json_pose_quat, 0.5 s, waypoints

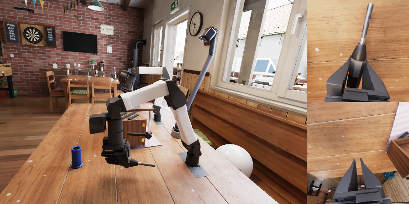R 302 -356 164, 34 3 -94, -10 100 0, 14. L 392 339 69, -5 4 -100, 23 97 3, 34. Camera 474 923 483, -28 -93 -24, -96 27 7
{"right": {"position": [0.302, -0.356, 0.164], "rotation": [0.174, -0.048, 0.984, 0.008], "gripper": 0.014}, "left": {"position": [0.392, 0.339, 0.069], "rotation": [0.027, -0.117, -0.993, -0.017], "gripper": 0.034}}

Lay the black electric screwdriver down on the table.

{"right": {"rotation": [0.175, -0.048, 0.983, 0.008]}, "left": {"position": [0.369, 0.358, 0.032], "rotation": [0.083, -0.101, -0.991, -0.009], "gripper": 0.023}}
